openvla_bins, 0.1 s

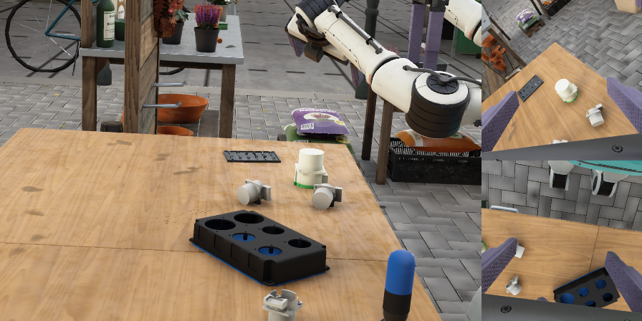R 363 -199 1614, -6 96 27, 1 27 -96, 128. L 181 -199 1660, 18 26 95, 83 48 -29, 128. Base. Camera 1363, 6 -96 -27

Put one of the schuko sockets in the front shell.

128 128 128 128 128 128 255 130 130 136 121 125 116 255 128 128 128
